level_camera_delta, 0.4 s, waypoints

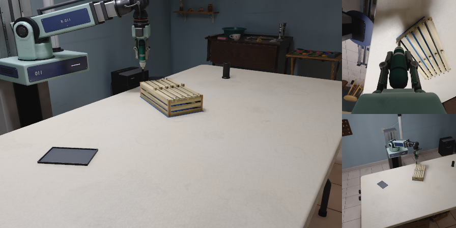R -132 256 1455, 0 100 5, 99 1 -16, 30. Base. Camera 449, 0 35 94, 100 1 0

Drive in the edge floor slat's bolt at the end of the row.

R500504500500500500470 B500501500
